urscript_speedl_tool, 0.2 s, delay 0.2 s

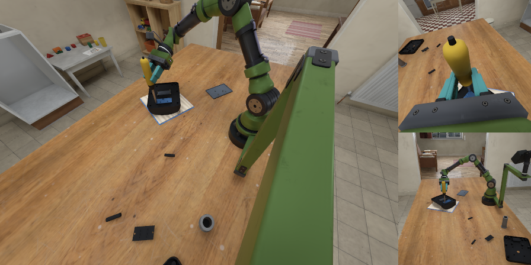R -218 336 542, -48 50 -72, -83 1 56, 33. Camera 537, 0 81 59, 100 0 0

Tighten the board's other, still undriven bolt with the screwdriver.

speedl(in_tool([0.004, -0.001, 0.002, -0.01, -0.05, -0.03]), a=5)
rq_move(191)
